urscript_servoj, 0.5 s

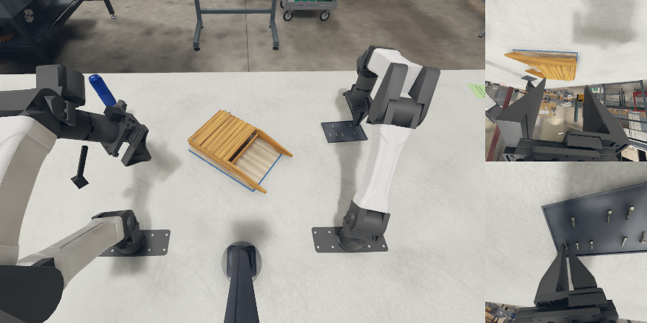R joints -14 48 61 68 98 -18, 476 -441 777, 2 -14 -99, -6 99 -14, 6. L joints -5 -37 121 68 59 -47, 247 256 940, 45 -48 -75, 76 65 3, 70. Camera -90 -1 1392, 55 -1 -84, -2 -100 0
servoj([-0.2431, 0.8386, 1.0595, 1.1927, 1.7048, -0.3114]) # right
rq_move(235) # right
servoj([-0.0927, -0.6488, 2.1063, 1.1942, 1.0240, -0.8210]) # left
rq_move(17) # left

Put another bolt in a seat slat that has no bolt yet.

servoj([-0.2430, 0.8093, 1.0520, 1.2561, 1.7233, -0.3801]) # right
rq_move(255) # right
